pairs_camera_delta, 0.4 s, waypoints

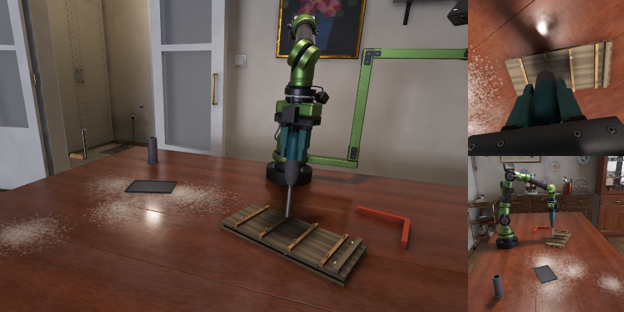R 143 -6 678, -5 96 26, 76 20 -62, 34. Camera 371, 3 -96 -27

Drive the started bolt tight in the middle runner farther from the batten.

position x=+0 y=+4 z=+2 rotation rx=+0.4 ry=-0.1 rz=+0.9 grip=-10
